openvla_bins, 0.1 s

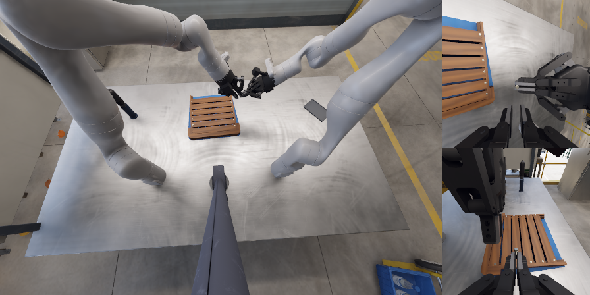R 122 -268 729, -77 27 58, -5 -93 36, 2. L 74 -248 683, 53 28 80, 84 -24 -48, 12. Camera 800, 0 -36 -93

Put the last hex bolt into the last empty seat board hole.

128 128 128 128 128 128 1 130 123 132 128 128 128 36
